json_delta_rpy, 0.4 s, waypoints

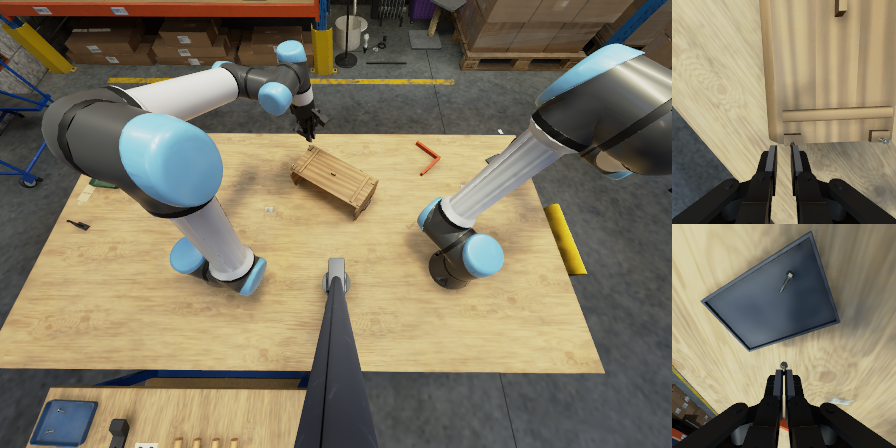R 505 -695 68, 11 41 -91, -99 2 -11, 2. L 532 103 176, -5 -8 -100, -82 58 -1, 13. Camera -103 0 839, 38 0 -93, 1 -100 0

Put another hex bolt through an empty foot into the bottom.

{"right": {"position": {"x": 4.8, "y": 86.1, "z": 23.8}, "rotation": {"roll": -2.0, "pitch": -14.8, "yaw": 20.6}, "grip": 0.00}, "left": {"position": {"x": 12.1, "y": -45.9, "z": 28.8}, "rotation": {"roll": 0.1, "pitch": 0.0, "yaw": 0.0}, "grip": 0.14}}
